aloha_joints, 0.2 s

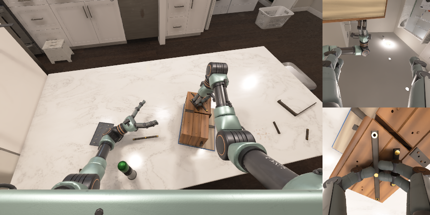R joints 35 0 67 4 -103 -117, 589 -220 137, -2 7 -100, -47 88 8, 4, tips 0 -11 129, 12 11 130, -12 10 130. L joints 10 3 50 121 -77 145, 519 67 153, 46 -84 28, 88 46 -5, 126, tips 0 75 145, 12 -74 147, -12 -74 147. Torso joints 796. Base. Head 0 56. Camera 125 0 785, 56 0 -83, 0 -100 0
[0.166, 0.049, 0.873, 2.116, -1.345, 2.532, 1.00, 0.000, 0.075, 0.145, 0.012, -0.074, 0.147, -0.012, -0.074, 0.147, 0.604, -0.001, 1.168, 0.076, -1.795, -2.045, 0.03, 0.000, -0.011, 0.129, 0.012, 0.011, 0.130, -0.012, 0.010, 0.130, 0.796, 0.000, 0.000, 0.000, 0.001, 0.977]

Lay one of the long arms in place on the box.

[0.166, 0.049, 0.872, 2.116, -1.345, 2.532, 1.00, 0.000, 0.075, 0.145, 0.012, -0.074, 0.147, -0.012, -0.074, 0.147, 0.602, -0.004, 1.165, 0.074, -1.791, -2.044, 0.00, 0.000, -0.008, 0.127, 0.012, 0.009, 0.130, -0.012, 0.009, 0.130, 0.796, 0.000, 0.000, 0.000, 0.001, 0.979]
